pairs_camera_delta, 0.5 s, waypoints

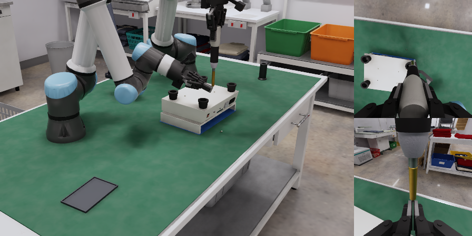R 108 -116 1436, 88 47 -3, -25 41 -88, 2. L 134 -295 1345, -2 91 42, -46 36 -81, 34. Camera 704, 1 -90 -43

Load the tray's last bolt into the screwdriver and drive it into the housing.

R: position x=+0 y=-1 z=+0 rotation rx=+0.0 ry=+0.1 rz=-0.1 grip=-2 | L: position x=-1 y=+1 z=-1 rotation rx=+0.6 ry=-42.8 rz=-20.5 grip=-10
